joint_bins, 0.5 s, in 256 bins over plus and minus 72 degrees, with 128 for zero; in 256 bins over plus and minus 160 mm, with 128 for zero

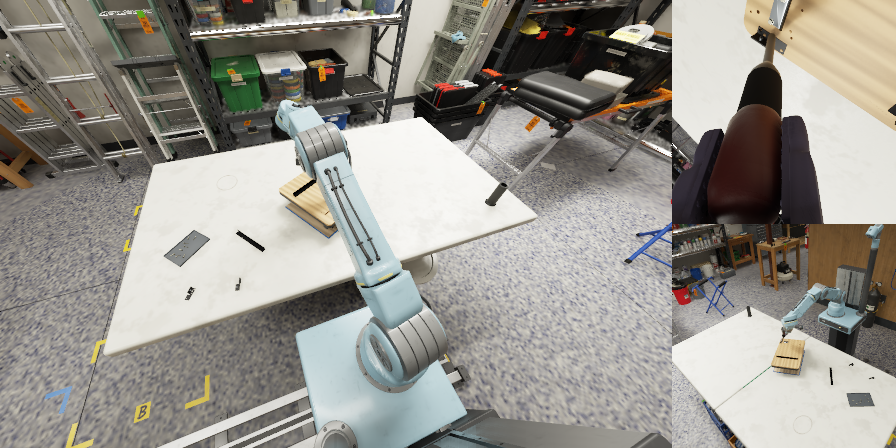R joints -8 57 -10 53 -51 104 -1, 692 -33 255, -23 -45 -86, 38 77 -50, 34. Torso joints 551. Base. Camera 11 159 773, 59 -21 -78, -34 -94 0

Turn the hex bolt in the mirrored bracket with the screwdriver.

127 130 127 125 126 131 126 89 128 128 128 128
